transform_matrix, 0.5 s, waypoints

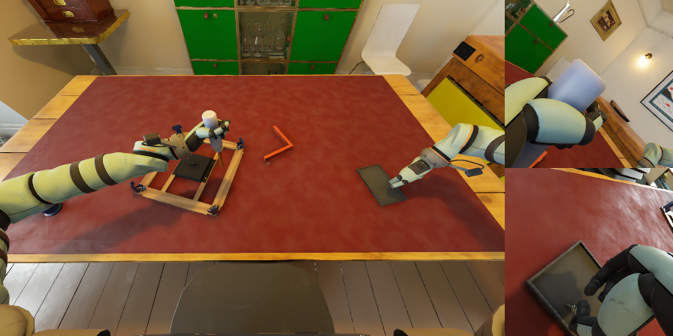R 430 -487 24, 2 -6 -100, -36 93 -7, 2, tips 15 29 91, 15 50 92, 5 37 62. L 462 46 243, -24 -97 6, -97 23 -5, 0, tips 30 -55 85, 16 -29 61, 5 -28 60. Base. Head 0 46. Camera 171 -1 537, 54 0 -84, 0 -100 0
right matrix: -0.934 -0.357 0.024 0.430 -0.358 0.932 -0.065 -0.487 0.001 -0.069 -0.998 0.024; gripper: 0.002; thumb: 0.015 0.029 0.091; index: 0.015 0.050 0.092; middle: 0.005 0.037 0.062
left matrix: -0.037 -0.971 -0.237 0.462 0.076 0.234 -0.969 0.046 0.996 -0.054 0.065 0.243; gripper: 0.000; thumb: 0.030 -0.055 0.085; index: 0.016 -0.029 0.061; middle: 0.005 -0.028 0.060
base: 0.000 0.000 0.000
head: -0.002 0.802

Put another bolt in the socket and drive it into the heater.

right matrix: -0.932 -0.361 0.028 0.430 -0.362 0.930 -0.064 -0.489 -0.003 -0.070 -0.998 0.014; thumb: 0.015 0.030 0.091; index: 0.015 0.049 0.092
left matrix: -0.039 -0.971 -0.238 0.462 0.073 0.234 -0.969 0.046 0.997 -0.055 0.061 0.243; thumb: 0.028 -0.059 0.083; index: 0.017 -0.037 0.045; middle: 0.005 -0.037 0.047
head: -0.004 0.802
